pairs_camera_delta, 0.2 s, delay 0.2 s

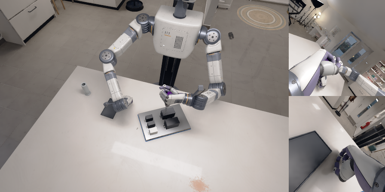R -131 74 1191, 9 54 83, 10 -84 54, 0, tips 18 40 105, 19 58 106, 7 45 63, -10 43 56, -22 42 51. L 85 -48 870, -68 -61 40, 72 -48 50, 0, tips 36 -65 101, 20 -37 69, 5 -35 70, -9 -30 67, -21 -28 67. Base. Camera 1784, 2 -56 -83

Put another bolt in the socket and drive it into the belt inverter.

R: position x=-1 y=-2 z=-4 rotation rx=-0.2 ry=+0.0 rz=-0.1 thumb thumb_x=+0 thumb_y=+4 thumb_z=-2 index index_x=+1 index_y=-6 index_z=-2 middle middle_x=+0 middle_y=+0 middle_z=+1 ring ring_x=+0 ring_y=+0 ring_z=+0 little little_x=+1 little_y=-1 little_z=+0 | L: position x=+0 y=+0 z=+0 rotation rx=-0.3 ry=+0.3 rz=-0.2 thumb thumb_x=-2 thumb_y=-4 thumb_z=-2 index index_x=+1 index_y=-7 index_z=-13 middle middle_x=+0 middle_y=-7 middle_z=-13 ring ring_x=-1 ring_y=-13 ring_z=-17 little little_x=-2 little_y=-13 little_z=-19 | base forward=+0 left=+0 turn_left=+0.0
